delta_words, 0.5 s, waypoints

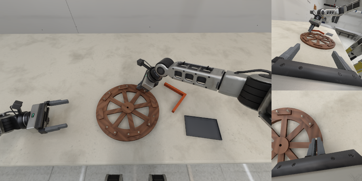R 21 511 414, -46 86 23, 35 -7 94, 6. L -308 482 241, 96 11 27, 27 0 -96, 109. Base. Head 0 53. Camera 547, 0 80 60, 100 0 0

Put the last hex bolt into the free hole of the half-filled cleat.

R down 2 away 1 ccw 2 close 6 L right 0 B500500500 E500500
